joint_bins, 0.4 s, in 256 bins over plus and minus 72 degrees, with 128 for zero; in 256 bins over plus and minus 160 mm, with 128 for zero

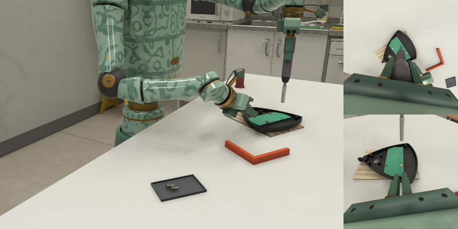R joints 14 21 -23 97 78 -60 135, 482 -88 66, 42 72 -55, 91 -38 19, 8. L joints 80 5 -64 65 112 -131 113, 554 32 244, 0 -1 -100, 21 -98 1, 34. Torso joints 351. Base. Camera 777 -1150 455, -46 82 -34, 87 49 0

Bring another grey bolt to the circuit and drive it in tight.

129 151 130 133 140 117 77 34 128 128 128 128 128 128 128 55 127 128 128 128
